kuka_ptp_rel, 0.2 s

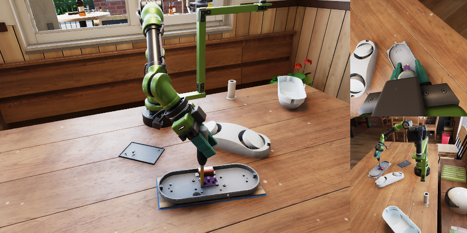R joints 11 25 -1 98 29 63 -117, 490 25 167, 30 53 -79, 87 -50 0, 35. Camera 967 -203 556, -84 24 -49, 30 95 -5

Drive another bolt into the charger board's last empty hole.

PTP_REL {A1 0.08, A2 0.34, A3 0.12, A4 0.24, A5 0.42, A6 -0.52, A7 -0.31}
GRIP(0.0)
